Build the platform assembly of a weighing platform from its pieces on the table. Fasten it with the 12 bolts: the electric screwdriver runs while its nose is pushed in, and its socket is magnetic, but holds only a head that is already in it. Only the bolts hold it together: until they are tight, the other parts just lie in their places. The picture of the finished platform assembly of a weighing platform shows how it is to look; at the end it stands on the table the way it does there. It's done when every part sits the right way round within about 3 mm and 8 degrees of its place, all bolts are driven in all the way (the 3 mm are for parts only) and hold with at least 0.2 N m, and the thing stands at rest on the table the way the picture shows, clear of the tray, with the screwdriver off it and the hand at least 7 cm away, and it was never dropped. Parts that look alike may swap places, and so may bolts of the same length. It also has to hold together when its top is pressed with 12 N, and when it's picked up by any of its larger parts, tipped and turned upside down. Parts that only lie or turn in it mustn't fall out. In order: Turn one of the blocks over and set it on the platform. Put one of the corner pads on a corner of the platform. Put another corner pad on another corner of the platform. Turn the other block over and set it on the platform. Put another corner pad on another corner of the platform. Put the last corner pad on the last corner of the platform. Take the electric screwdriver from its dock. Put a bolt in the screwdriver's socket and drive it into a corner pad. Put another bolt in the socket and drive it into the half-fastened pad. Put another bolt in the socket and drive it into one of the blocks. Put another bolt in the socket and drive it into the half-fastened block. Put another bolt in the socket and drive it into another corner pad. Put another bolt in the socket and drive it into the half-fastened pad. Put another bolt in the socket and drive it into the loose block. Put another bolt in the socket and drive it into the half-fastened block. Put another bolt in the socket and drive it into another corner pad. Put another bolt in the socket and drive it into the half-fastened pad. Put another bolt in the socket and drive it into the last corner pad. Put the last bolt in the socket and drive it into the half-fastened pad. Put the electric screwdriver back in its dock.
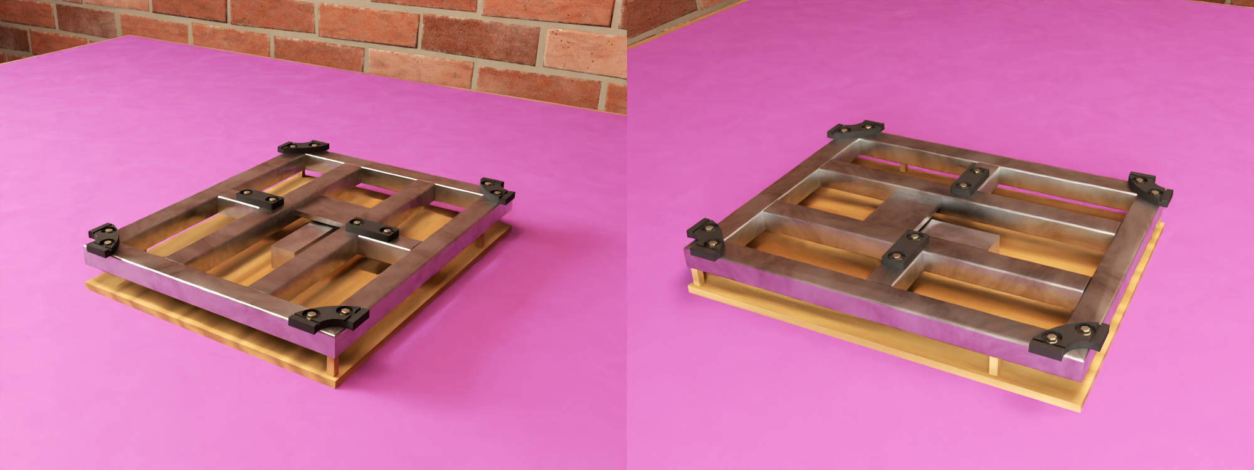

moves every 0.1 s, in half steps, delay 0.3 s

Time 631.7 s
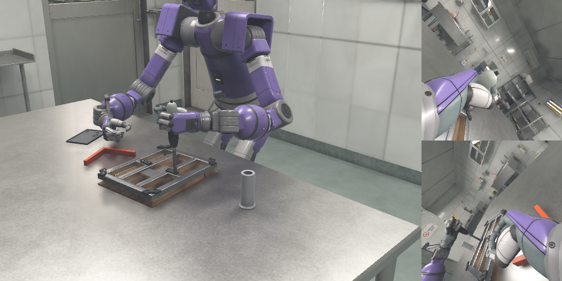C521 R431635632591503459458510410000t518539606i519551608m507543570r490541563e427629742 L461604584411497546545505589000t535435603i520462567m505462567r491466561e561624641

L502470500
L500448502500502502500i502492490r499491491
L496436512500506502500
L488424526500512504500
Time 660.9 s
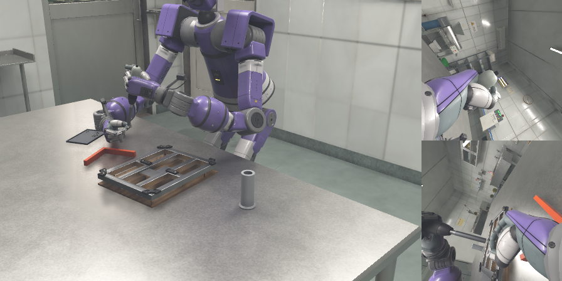C521 R431633632590483461464520409000t518539606i519552608m507543570r490541563e430630740 L434581636450465579582511556000t535435603i521462567m505462566r490466561e537631646

R500496500500504502500 Li501491491m500490493
R502498500498508502500e502502514
R502498502496512502500
R502498502496516504500
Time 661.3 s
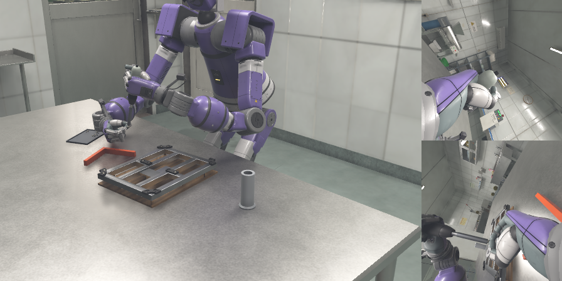C521 R432632632590481462466521408000t518539606i519552608m507543570r490541563e430630739 L434581636450465579582511556000t535435603i521462567m505462566r490466561e537631646

R500498502496518504500
R500500502496518504500
R500500502496516504500 Li500491491
R500500500498510502500 Lm501491492
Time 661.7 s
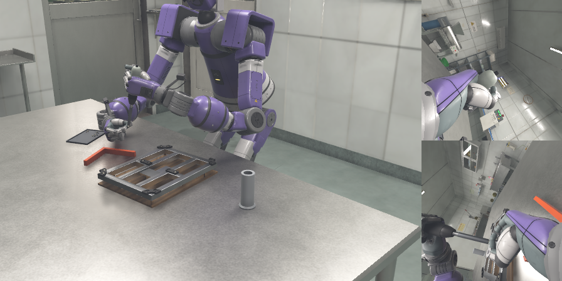C521 R432631632587482453456518412000t518539606i519552608m507543570r490541563e432631742 L434581636450465579582511556000t535435603i520462567m505462566r490466561e537631646

R500502500
R500504502
R500506502
hold
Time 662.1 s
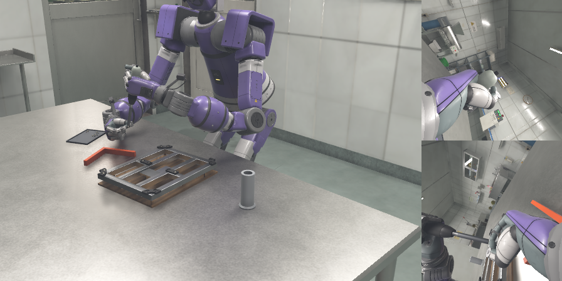C521 R431631632582483446448515416000t518539606i519552608m507543570r490541563e436633746 L434581636450465579582511556000t535435603i520462567m505462566r490466561e537631646

Lm500490493
Li501492490
Ri500498499
hold
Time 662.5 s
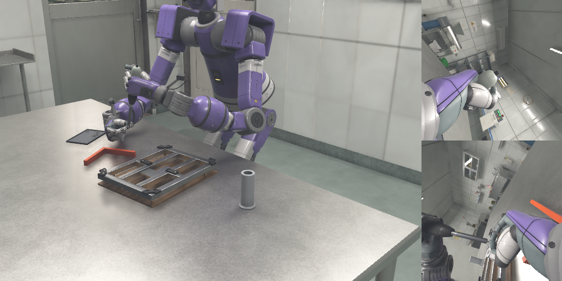C521 R431632632582483446448515416000t518539606i519552608m507543570r490541563e436634746 L434581636450465579582511556000t535435603i520462567m506462566r490466561e537631646

hold
hold
Lm499490493
Li502491491r500491492
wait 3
Lr499491491
hold
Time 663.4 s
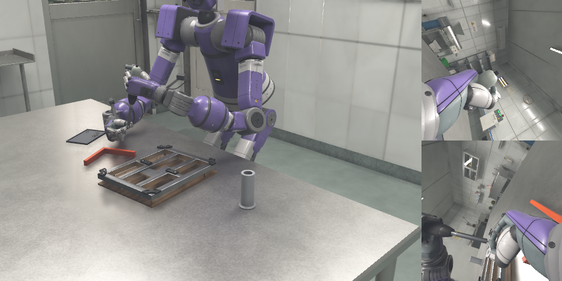C521 R431632632582483446448515416000t518539606i519552608m507543570r490541563e436634746 L434581636450465579582511556000t535435603i520462567m505462566r491465561e537631646

Li501491491
hold
Rt500501500
hold
Lm500491492
Rt501501500
Li500492490
hold
hold
R500500500 Lm501490493
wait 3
Li501491491
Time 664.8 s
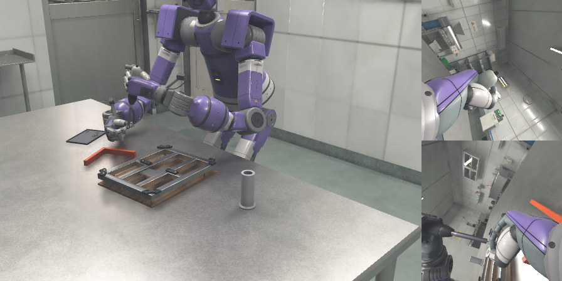C521 R431632632582483446448515416000t518539606i519551608m507543570r490541563e436634746 L434581636450465579582511556000t535435603i520462567m506462566r491465561e537631646

Lm500490493
hold
Lr499491490
hold
hold
Lm499491493
hold
hold
hold
hold
Li502492490
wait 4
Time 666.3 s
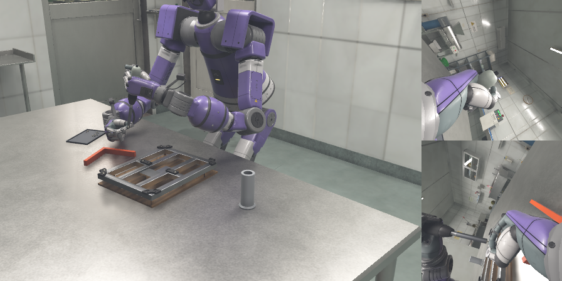C521 R431632632582483446448515416000t518539606i519551608m507543570r490541563e436634746 L434581636450465579582511556000t535435603i520462567m505462566r490466561e537631646

Rt500502499 Li501491491
hold
Lm501490493
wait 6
Lm499491492
Li500491491
hold
Lr500491491
Lm500490493
hold
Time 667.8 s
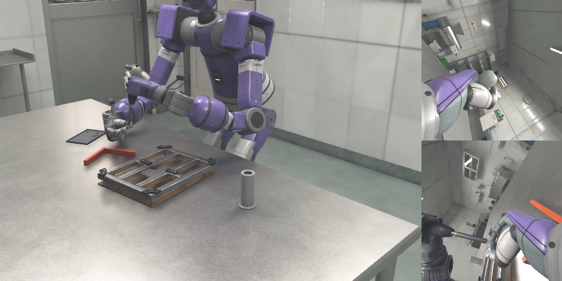C521 R431632632582483446448515416000t518539606i519552608m507543570r490541563e436634746 L434581636450465579582511556000t535435603i520462567m505463566r491466561e537631646

Lr499491491
Li501491491
Rt500501500i500499500
hold
Rt500499500i500501500
Rt500498500i500502500
Rt500497500i500503500
Rt500496500i499507500m500500502r500500502 Li502491491
Rt500498500
Rm500500502r500500502
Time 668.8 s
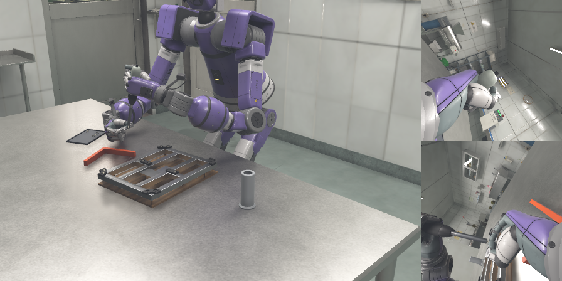C521 R431632632582483446448515416000t518538606i519553608m507543570r490541563e436634746 L434581636450465579582511556000t535435603i520462567m505462566r491466561e537631646

R496502502m500500502r500500502 L502498498
R482504512 L510490488
R468506524500500502500 L520486478
R453510539504494508500 L524490468498498498500
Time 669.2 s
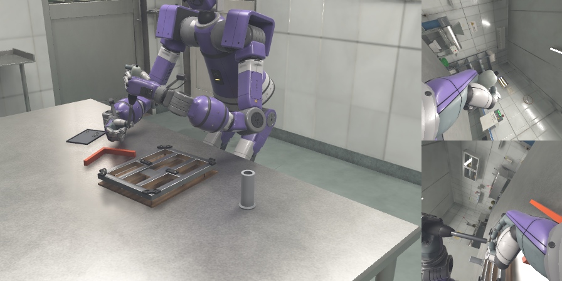C521 R431632632582483446448515416001t518535606i518559608m507543572r490541565e436634746 L434581636450465579582511556000t535436603i520462567m505462566r491466561e537631646

R441510551508488518500 L525496460496496498500m501490493
R435510559510484528500 L525502454496492496500
R435510565514478536500 L527506448496490494500
R435508567517472544500 L529508448494488492500i501491491e532486482
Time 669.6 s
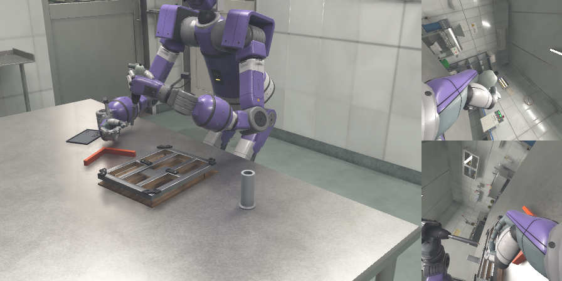C521 R423634639585488448450515415001t518535606i518559608m507543574r490541566e433632748 L438579630449466579581511557000t535436603i520462567m505462566r491466561e540630643

R437508567515470550500 L529508446492484492500
R439508565513468552500 L527510446492482490500
R439510567511468552500e446444505 L527510446492480488500m499490493
R441510567509470552500 L527512446490480488500i500492491
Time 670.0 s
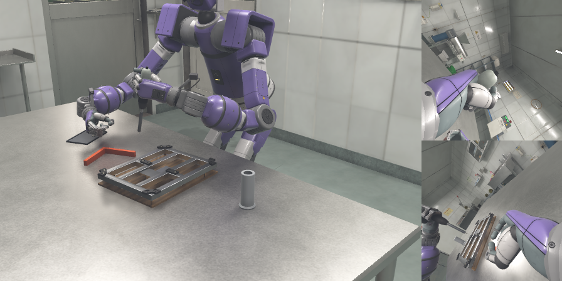C521 R409638653591518464461511408001t518535606i518559608m507543574r490541566e419623753 L444581619441471575577509563000t535436603i520462567m506462566r491466561e545628640

R443512567507470554500 L525514446490480488500
R443514565503468552500 L525516448492480486500
R443514567501468552500 L525516452494480486500e540480489
R447514567499470552500 L523520456494482488500
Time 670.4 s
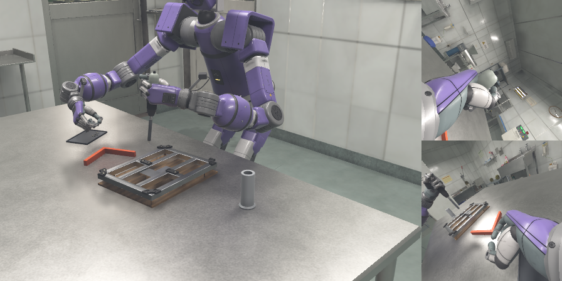C521 R398641667585551484477507403001t518535606i518559608m507543574r490541566e408612755 L449584608430479568569508572000t535435603i520462567m505462566r491466561e552624637

R449514565495470550500 L519522462496484490500
R453518561493472546500 L516524468496488492500
R459522555493476542500 L514526474496490494500
R467528542494482532500 L510528482498492494500i501492490
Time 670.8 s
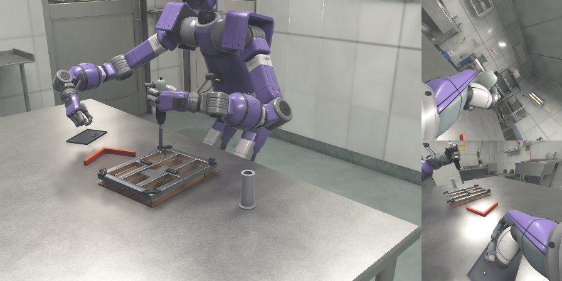C521 R383646684556583502501502400001t518535606i518559608m507543574r490541566e404605760 L454589595418490557557505582000t535435603i520462567m505462566r491466561e559621635

R474530530496488520500 L506528488m500491492
R486530518498494510500 L502528494
R494524508 L500524498
R500514502 L500514500
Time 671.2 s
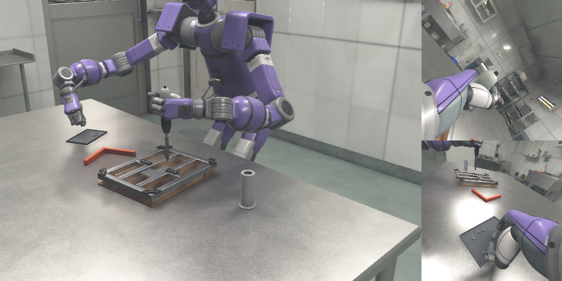C521 R373652695530595505517500401001t518535606i518559608m507543574r490541566e404603767 L457595590414494551551504586000t535435603i520462567m505462566r491466561e561621636

R502504500500500500500
hold
R500500500
hold
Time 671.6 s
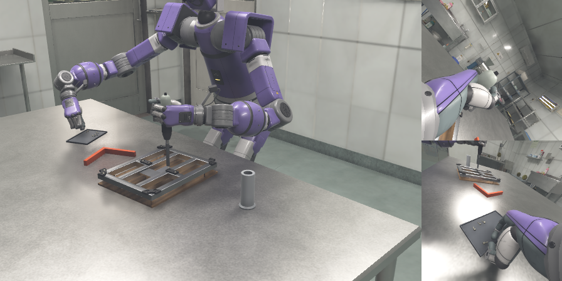C521 R372656697527596505518500402001t518535606i518559608m507543574r490541566e404604767 L457599589414494551551504586000t535436603i520462567m505463566r491466561e560623638

hold
Li502491491
Lm501490493
Lr499491492
hold
Lm500490493
Li501491491
hold
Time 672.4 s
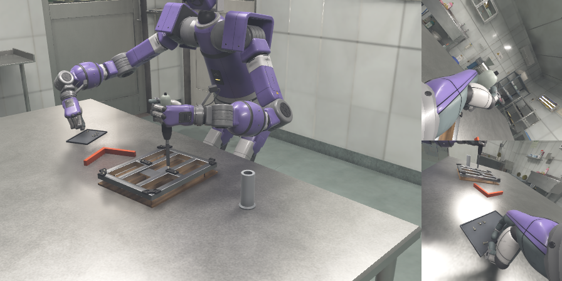C521 R372656697527596505518500402001t518535606i518559608m507543574r490541566e404604767 L457599589414494551551504586000t535436603i521462567m506462566r490465561e560623638

hold
Lr499491491
hold
Lm499490493
hold
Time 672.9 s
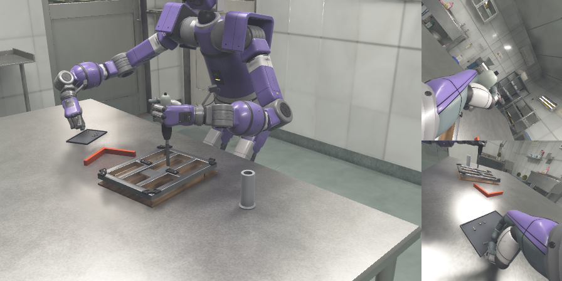C521 R372656696527596505518500402001t518535606i518559608m507543574r490541566e404604767 L457599589414494551551504586000t535435603i520462567m506462566r490465562e560623638

Li500491491
hold
hold
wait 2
Lm500491492
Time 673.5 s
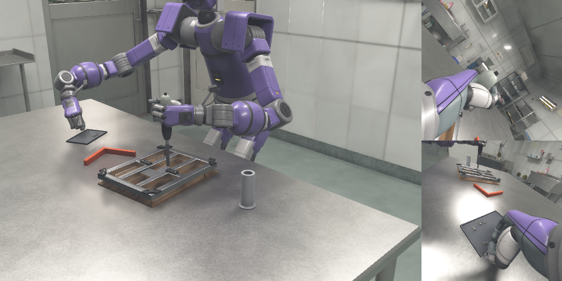C521 R372656696527596505518500402001t518535606i518559608m507543574r490541566e404604767 L457599589414494551551504586000t535435603i520461567m505462567r490465562e560623638

Li501492491r500491490
hold
hold
Li502492491
Lm501490493
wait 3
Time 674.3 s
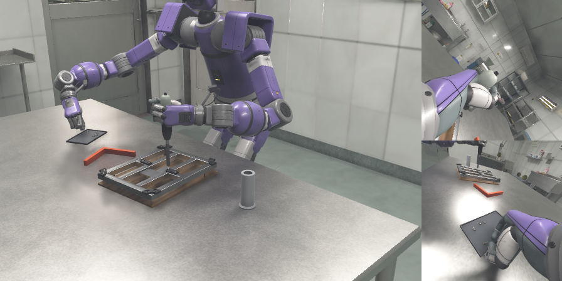C521 R372656697527596505518500402001t518535606i518559608m507543574r490541566e404604767 L457599589414494551551504586000t535435603i520462567m505462566r491465561e560623638

hold
Lr499491491
Li500492490m499491493
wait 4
Li501491491
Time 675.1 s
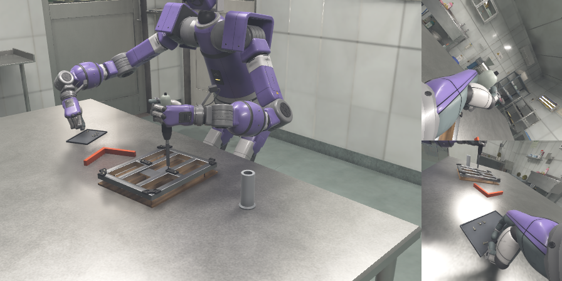C521 R372656696527596505518500402001t518535606i518559608m507543574r490541566e404604767 L457599589414494551551504586000t535435603i520462567m505462566r491465561e560623638

hold
hold
Lr499491491
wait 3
Lm501490493
hold
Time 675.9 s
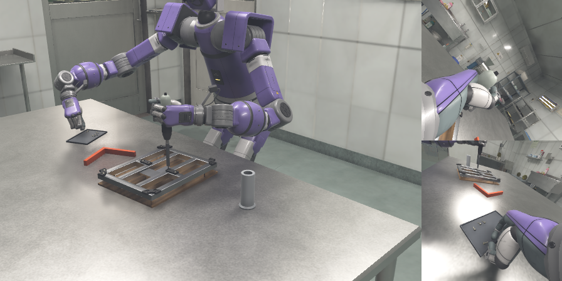C521 R372656696527596505518500402001t518535606i518559608m507543574r490541566e404604767 L457599589414494551551504586000t535435603i520462567m505462566r490465561e560623638

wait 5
Lm500491492
hold
hold
Li502491491m499490493
hold
hold
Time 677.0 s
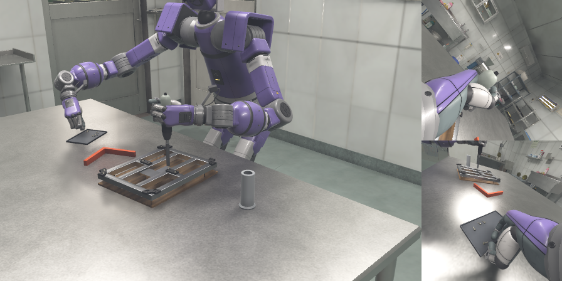C521 R372656696527596505518500402001t518535606i518559608m507543574r490541566e404604767 L457599589414494551551504586000t535435603i520462567m506463566r490465561e560623638

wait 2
R502500500
R510506500 L502502500
R516514502 L502504500
R512516502 L502506500i501491491
R504514500 Lm500490493
R502514500 L500504498
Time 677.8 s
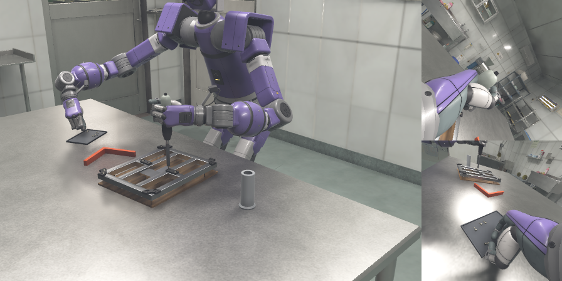C521 R374657696527596505519500402001t518535606i518559608m507543574r490541566e405604768 L457600589414494551551504586000t535435603i521462567m505462566r490465561e560623638

R500512500 L500504500
L500502500
Rt499499501
Rt498499501 Lm501491492
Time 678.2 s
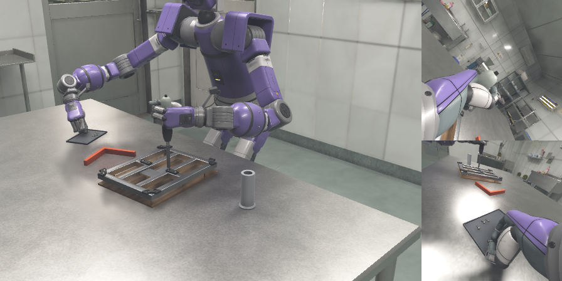C521 R375660697527596505518500402001t518536606i518559608m507543574r490541566e406605768 L457601589414494551551504586000t535435603i520462567m505462566r490465561e559623639

Rt498501501i500497500
Rt499504501i501495500 Li500491491
Ri501495500
Ri501495500
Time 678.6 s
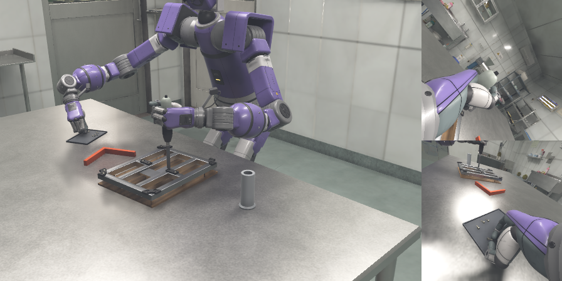C521 R375660696527596505518500402001t519536606i518559608m507543574r490541566e406605768 L457601589414494551551504586000t535435603i520462567m505462566r490465561e559624639

Ri500496499 L500500500m500490493
Rt498502500
Rt498503500
Rt499500499r500500499
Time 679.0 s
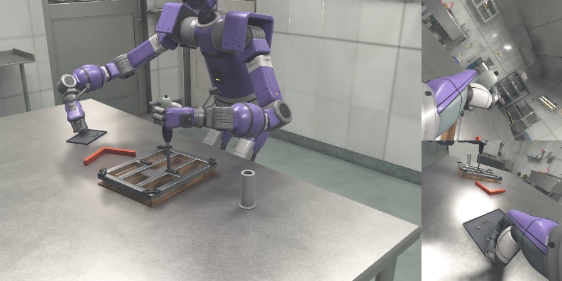C521 R375660697527596505518500402000t519539606i519554608m507543574r490541566e406605768 L457601589414494551551504586000t535435603i520462567m506463566r490465561e559624639

Rm500500498r500500498 Li501492491
Ri500497499r500500497
Rm500500498 Lm499490493
Rt499501500m500500498
